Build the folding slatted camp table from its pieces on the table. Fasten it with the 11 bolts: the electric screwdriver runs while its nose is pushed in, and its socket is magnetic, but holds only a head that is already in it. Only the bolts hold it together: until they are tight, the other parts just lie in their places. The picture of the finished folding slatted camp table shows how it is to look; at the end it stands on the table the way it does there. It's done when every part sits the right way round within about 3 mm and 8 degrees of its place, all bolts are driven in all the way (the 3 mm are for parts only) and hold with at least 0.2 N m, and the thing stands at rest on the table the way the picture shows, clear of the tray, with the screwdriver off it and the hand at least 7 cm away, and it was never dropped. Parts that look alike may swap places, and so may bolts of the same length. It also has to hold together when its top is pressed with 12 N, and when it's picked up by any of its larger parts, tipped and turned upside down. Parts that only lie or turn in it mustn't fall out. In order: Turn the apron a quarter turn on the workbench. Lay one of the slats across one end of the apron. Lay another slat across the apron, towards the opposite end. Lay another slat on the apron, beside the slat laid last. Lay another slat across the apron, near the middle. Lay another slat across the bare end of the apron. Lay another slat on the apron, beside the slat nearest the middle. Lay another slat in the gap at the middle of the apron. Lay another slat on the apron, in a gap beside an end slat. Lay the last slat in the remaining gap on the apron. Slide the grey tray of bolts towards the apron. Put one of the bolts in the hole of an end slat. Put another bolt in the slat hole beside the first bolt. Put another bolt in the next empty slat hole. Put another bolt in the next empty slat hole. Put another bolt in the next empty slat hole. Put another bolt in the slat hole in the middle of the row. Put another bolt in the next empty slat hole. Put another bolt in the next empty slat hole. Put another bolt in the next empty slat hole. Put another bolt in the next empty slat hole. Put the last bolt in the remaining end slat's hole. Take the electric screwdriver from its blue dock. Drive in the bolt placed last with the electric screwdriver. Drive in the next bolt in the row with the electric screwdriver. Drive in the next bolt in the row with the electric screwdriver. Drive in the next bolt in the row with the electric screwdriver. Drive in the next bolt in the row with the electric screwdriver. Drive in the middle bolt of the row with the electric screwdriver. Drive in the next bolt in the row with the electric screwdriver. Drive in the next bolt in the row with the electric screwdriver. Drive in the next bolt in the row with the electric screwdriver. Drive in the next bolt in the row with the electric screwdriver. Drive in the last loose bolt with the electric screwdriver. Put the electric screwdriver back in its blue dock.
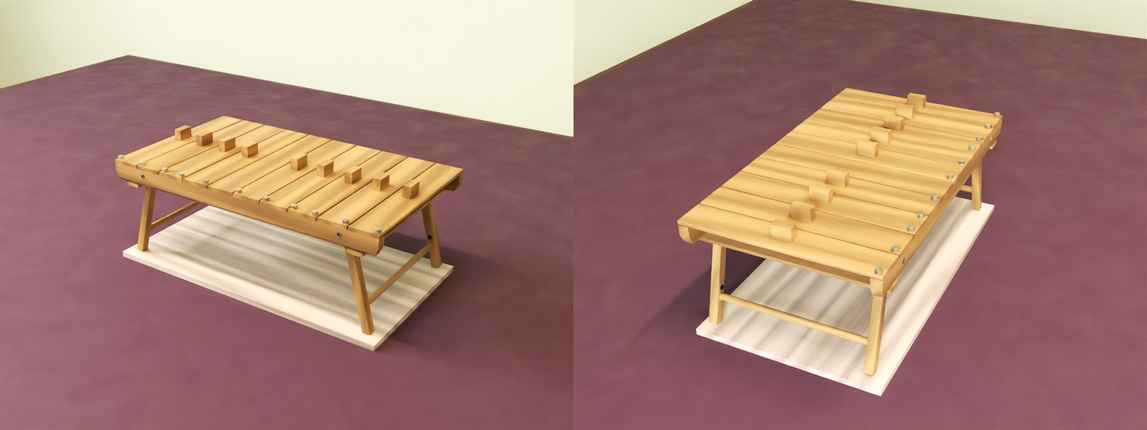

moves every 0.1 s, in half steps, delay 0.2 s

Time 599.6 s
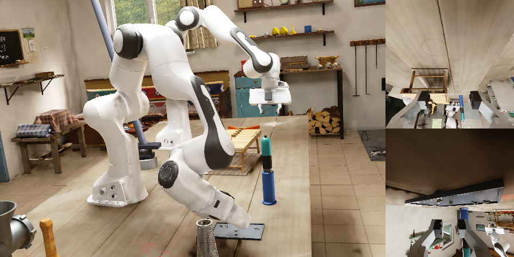C513 R517637541555570545437500577022e467508589 L585608773485591461593500464060e501487804

hold
hold
hold
hold
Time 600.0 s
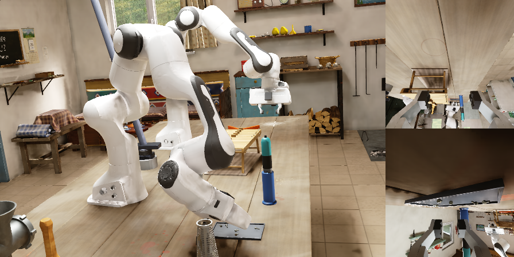C513 R517637541555570545437500577022e467508589 L585608773485591461593500464060e501487804

hold
hold
hold
hold
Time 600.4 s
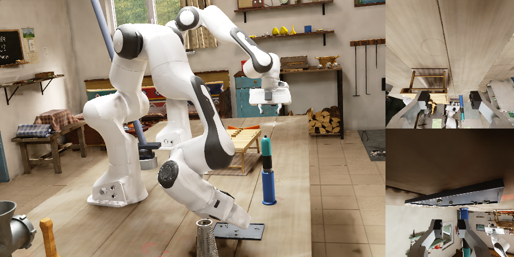C513 R517637541555570545437500577022e467508589 L585608773485591461593500464060e501487804

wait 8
R500502502500500500489
R503504505
R508510509
R513518514
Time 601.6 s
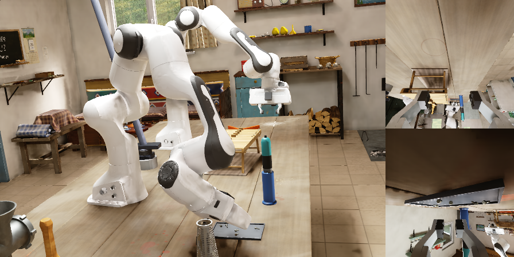C513 R517637542555570545437500577017e467508589 L585608773485591461593500464060e501487804

R513522514
R508520509
R502514502
R500510500
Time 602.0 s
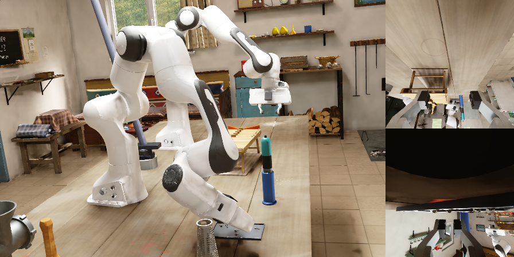C513 R519641544555570545436500577011e469509589 L585608773485591461593500464060e501487804

R500506500
R500506498
R500506500
R500506500
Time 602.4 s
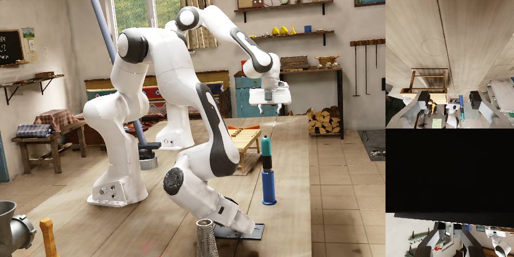C513 R520643544555570545436500577011e470511588 L585608773485591461593500464060e501487804

R500504500
hold
R500504500500502500489
hold
hold
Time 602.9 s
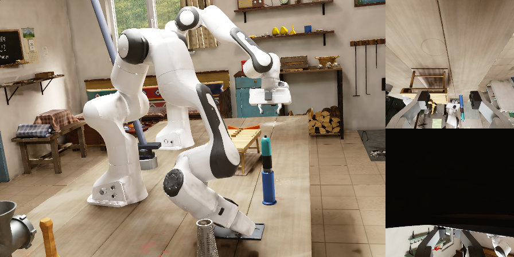C513 R520644544555570545436500577011e470511587 L585608773485591461593500464060e501487804

hold
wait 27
R498500500
R498488502500498500500
R502472508496494499500
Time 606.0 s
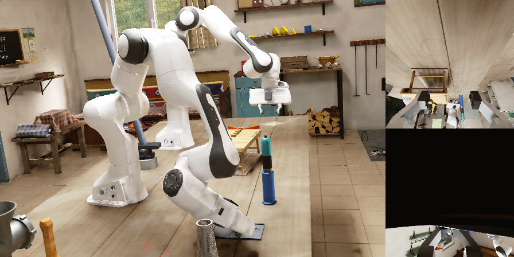C513 R520644544555570545437500578006e470511587 L585608773485591461593500464060e501487804

R506456517489486496500
R509450533480476494500
R512452547471464490500
R515454558469454488500
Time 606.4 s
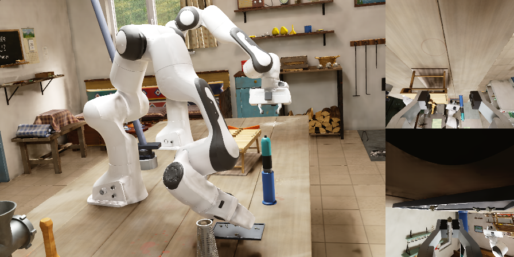C513 R520639546554571545434504575006e468507591 L585608773485591461593500464060e501487804

R515456562467450489500
R515454562468448486500
R515454562469448488500
R515456560471448488500
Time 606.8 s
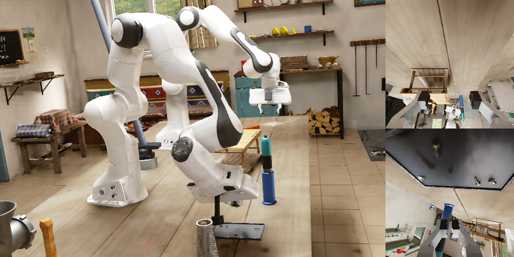C513 R522629557547577543416524548006e464498601 L585608773485591461593500464060e502487804

R517454562471448488500
R515454562473446487500
R517454562475446489500
R517456562477446489500
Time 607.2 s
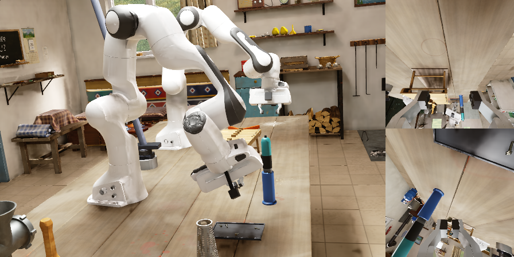C513 R525619570539582542408540506006e457490611 L585608773485591461593500464060e502487804

R515454562477444489500
R515454562479444490500
R515456562481444490500
R513456561483442489500
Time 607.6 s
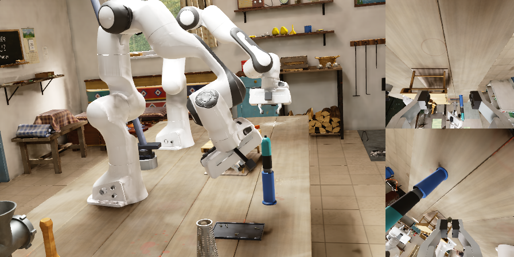C513 R529609583529587540419545463006e449485620 L585608773485591461593500464060e502487804

R515454560483442489500
R515456560486442491500
R515460562488440490500
R515464562488440490500
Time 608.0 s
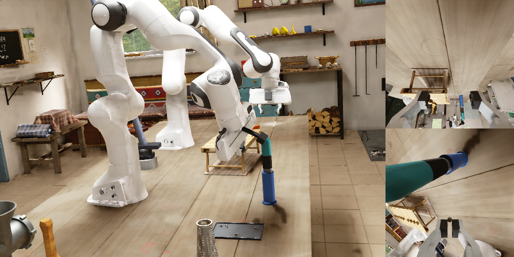C513 R531601594521590539442543431006e442483627 L585608773485591461593500464060e502487804

R516468564490440490500
R516474564492438491500
R516478564494436491500
R516486564494436493500
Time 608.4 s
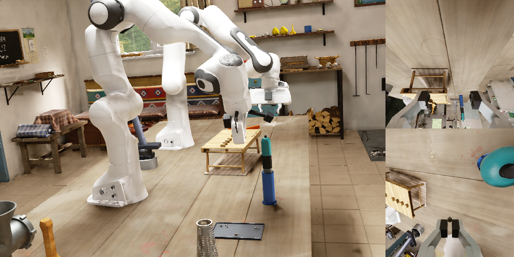C513 R534593607511593536481538409006e437482631 L585608773485591461593500464060e502487804

R518492566496436493500
R516500566498436492500
R514504565500436492500
R514510565503438493500
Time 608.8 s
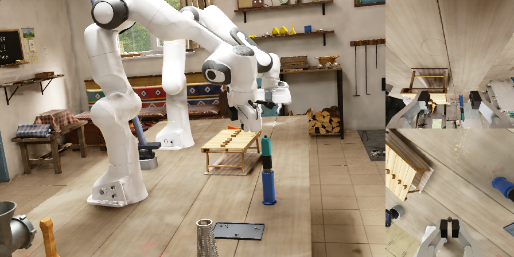C513 R538589623498594534533533412006e439482633 L585608773485591461593500464060e501487804

R514518565503438493500
R514522565505436493500
R516522566507436494500
R516522566509438496500
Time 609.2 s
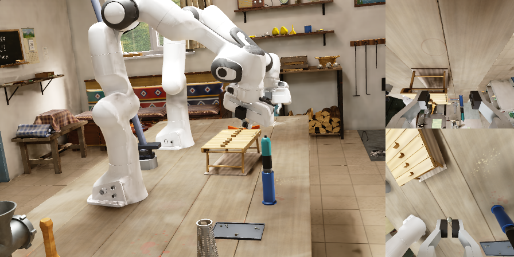C513 R541590635489594532568531433006e444483634 L585608773485591461593500464060e501487804

R516522566511440496500
R516522564513440495500
R516522564513438495500
R515524562515438495500
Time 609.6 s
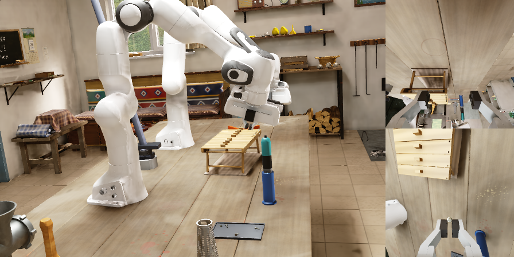C513 R545595650477593529593530479006e454485634 L585608773485591461593500464060e501487804

R516524564518440496500
R515522562518440498500
R514522565520440498500
R514522565522442497500
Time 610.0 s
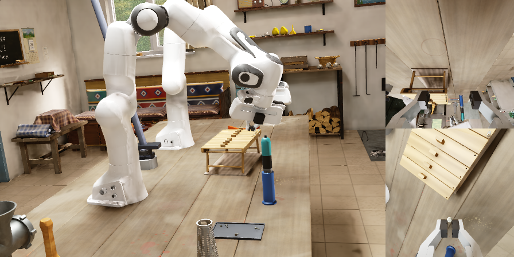C513 R548600664467591526593526526006e464490636 L585608773485591461593500464060e501487804

R516524564524442497500
R516522564526442498500
R516522564527444500500
R510524557525450501500
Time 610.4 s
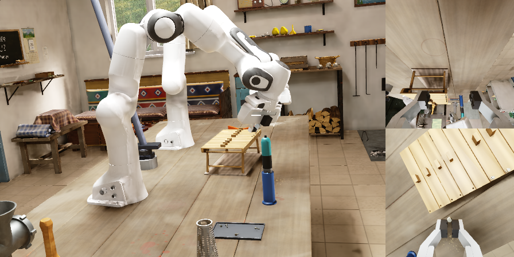C513 R551604675458588524575519563006e475496637 L585608773485591461593500464060e501487804

R502528547520462500500
R493528534514476499500
R488526521
R488520509502496500500
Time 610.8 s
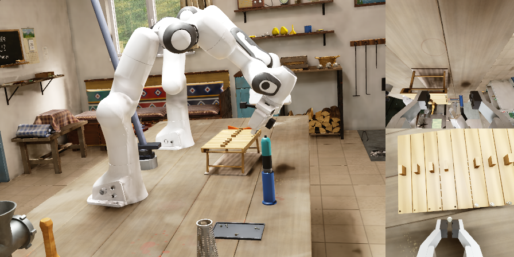C513 R553610689449583521542503591006e485504639 L585608773485591461593500464060e501487804

hold
R498502500
hold
hold
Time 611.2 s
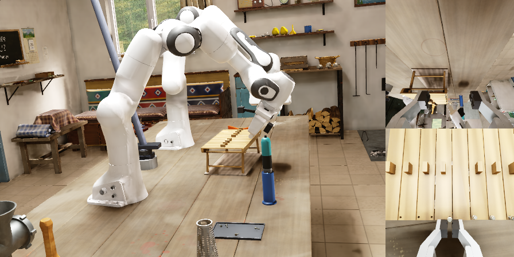C513 R551614692448583521537500593006e486506639 L585608773485591461593500464060e501487804

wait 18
R500500500498498500500
R502502500
R502506500498498498500
R502506500
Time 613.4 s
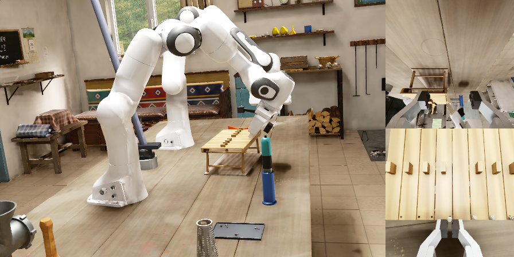C513 R551614692447583520536501593006e486506639 L585608773485591461593500464060e501487804

R500506500
R500506500
R500506500
R500506500
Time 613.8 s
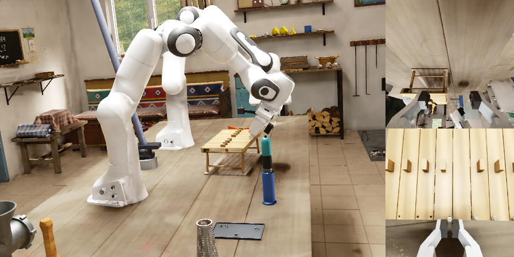C513 R551615692448583519536501593006e487506640 L585608773485591461593500464060e501487804

R500506500
R500506500
R500504500
hold
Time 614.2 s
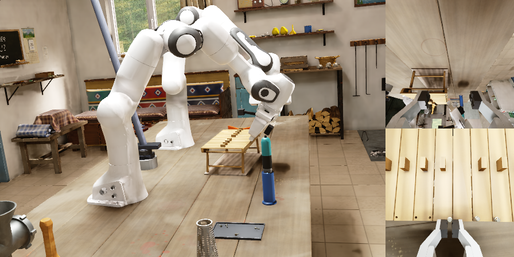C513 R551617692448583519536501593006e487507640 L585608773485591461593500464060e501487804

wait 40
R500500500498500500515
R500500500498500500505
R500500500500500500500
hold
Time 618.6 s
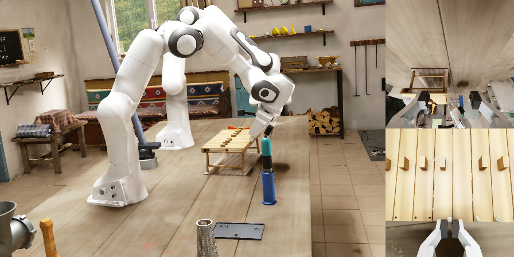C513 R551617692448583518536502593007e487507640 L585608773485591461593500464060e501487804

R502496500
R505486497
R510474490498506500511
R512466479492518500500
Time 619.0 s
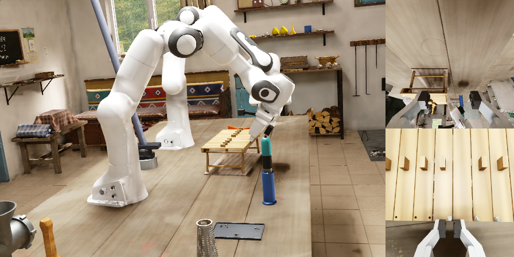C513 R551617692448583518536502593011e487507640 L585608773485591461593500464060e501487804

R509464465485532497500
R501468455479548496500
R495474448475558497500
R491474447475564497500
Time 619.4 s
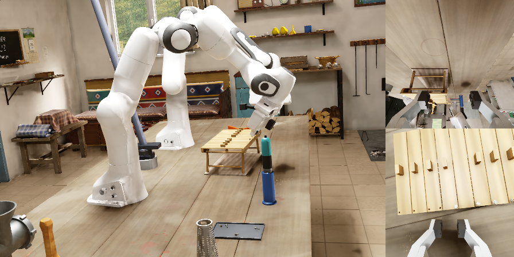C513 R553610686452585520551508586022e484503639 L585608773485591461593500464060e501487804

R490474445477566497500
R492474444479566498500
R492476444482566500500
R492476444484566501500
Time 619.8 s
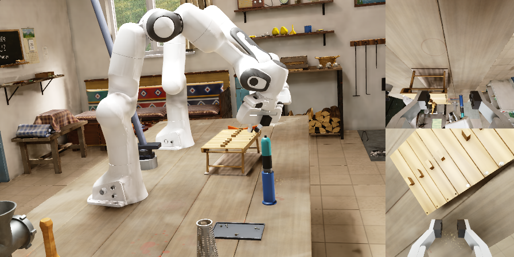C513 R551604675465590525585519550022e473495637 L585608773485591461593500464060e502487804

R490476445486566501500
R490480443488568503500
R490482445490568502500
R490486443493568504500
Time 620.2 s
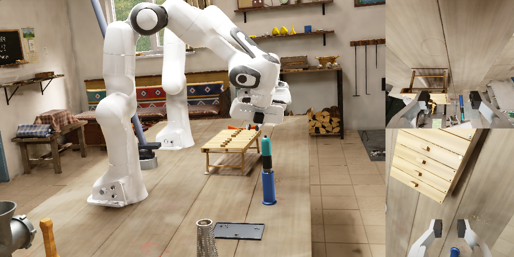C513 R550600663478593529597523501022e462489636 L585608773485591461593500464060e502487804

R492486444495568503500
R492490442497570505500
R490492445499570506500
R490494443503568505500
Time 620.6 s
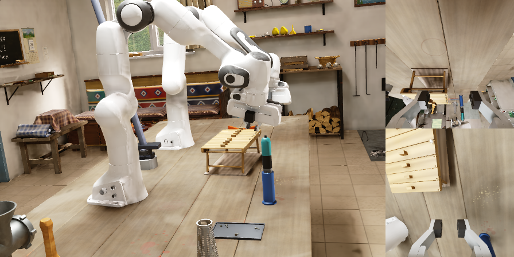C513 R548597653489594532587524457022e452485635 L585608773485591461593500464060e502487804

R492494444505568505500
R490496445508568507500
R490498443510568508500
R492500442510568508500
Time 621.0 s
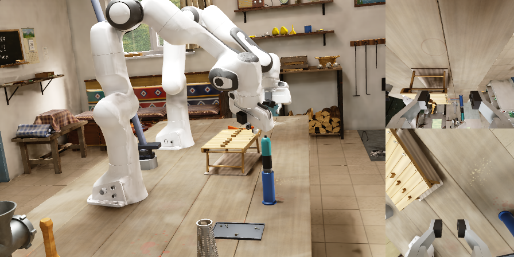C513 R546595640505593536547529417022e446483634 L585608773485591461593500464060e501487804

R492500442510568510500
R490500443512568510500
R492500442512568510500
R492500442511568512500
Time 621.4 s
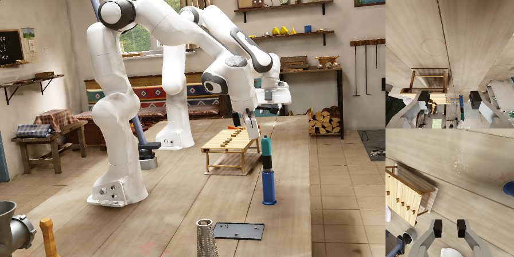C513 R544595629516591538505537407022e442482633 L585608773485591461593500464060e501487804

R492500442511568512500
R489500441512568510500
R489500439512568510500
R489500439510568510500
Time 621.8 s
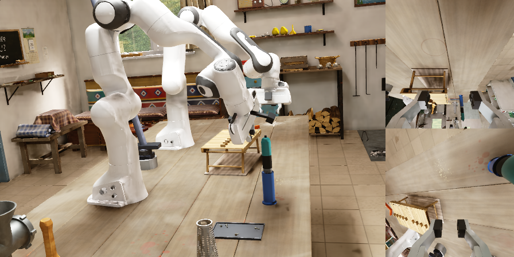C513 R542595615529590534451544425022e439482633 L585608773485591461593500464060e501487804

R489500441510568510500
R489500441512568508500
R491502441511568506500
R491506441511568504500
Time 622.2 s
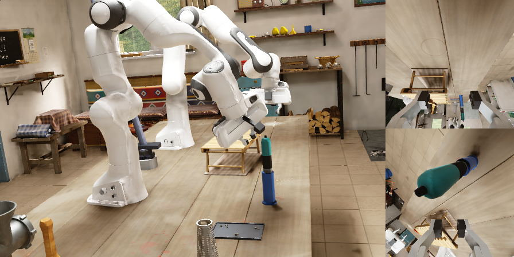C513 R540595602537590525418544463022e438482632 L585608773485591461593500464060e501487804

R489510441513568503500
R489514441515568501500
R489520441516566497500
R492528442515566495500
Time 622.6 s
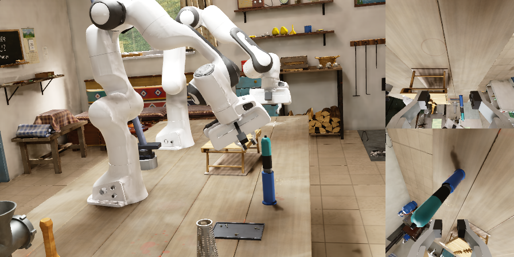C513 R538596591543589514410543506022e439482631 L585608773485591461593500464060e501487804

R492532442517566494500
R492538444519564492500
R492544444518562490500
R491550447520560490500
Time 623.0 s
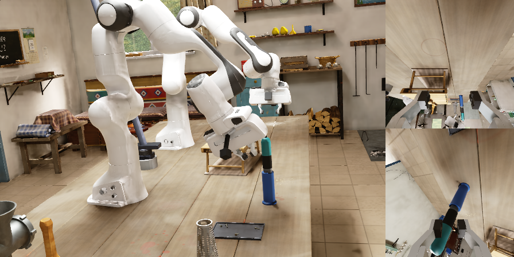C513 R536601579550587502426541553022e445484627 L585608773485591461593500464060e501487804

R490554445522560487500
R490556445523558485500
R493558446523556483500
R491558447522556481500
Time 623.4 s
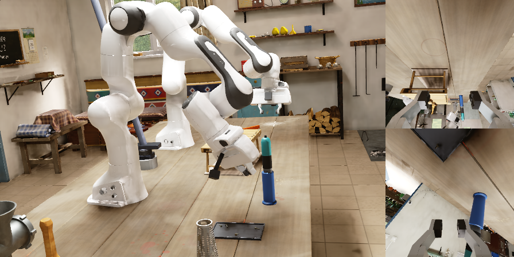C513 R534613566557582489467534588022e457488620 L585608773485591461593500464060e501487804

R491558447524554478500
R490556445526554478500
R489554449526550476500
R490548455524544477500
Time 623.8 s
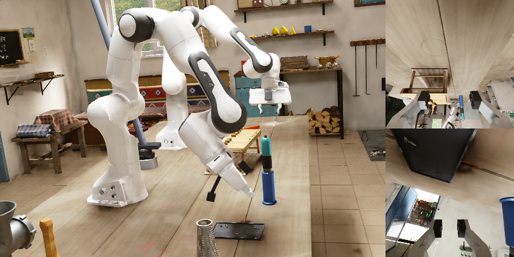C513 R533625554561576479509519598022e466495612 L585608773485591461593500464060e501487804

R492540465519532482500
R496532480510518490500
R498524492503508495500
hold
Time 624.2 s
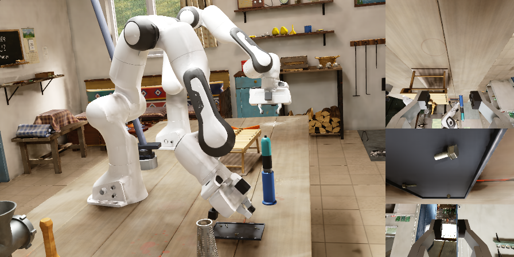C513 R531634546565571472537502593022e472501604 L585608773485591461593500464060e501487804

hold
hold
hold
hold
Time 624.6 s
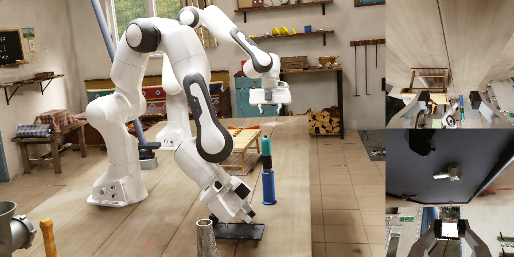C513 R531637545565570471541500591022e473503602 L585608773485591461593500464060e501487804

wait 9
R500502500502500500489
R506504499
R512510497500500500500
R518518496
R517522494
R509520496
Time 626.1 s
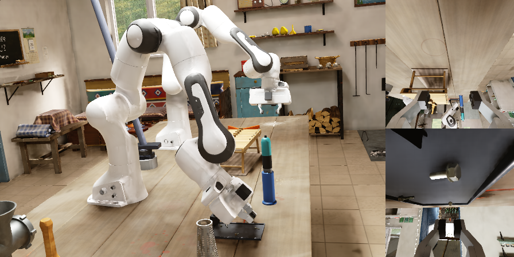C513 R532638545565570472540499591011e474504602 L585608773485591461593500464060e501487804

R503514497
R500510500
R500506500
R498506500
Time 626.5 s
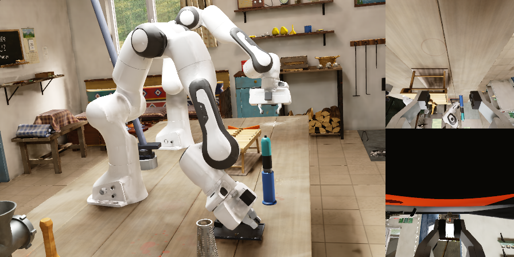C513 R534642544565570472540500591011e477508600 L585608773485591461593500464060e501487804

R498506498
R500506500
R500504500
hold
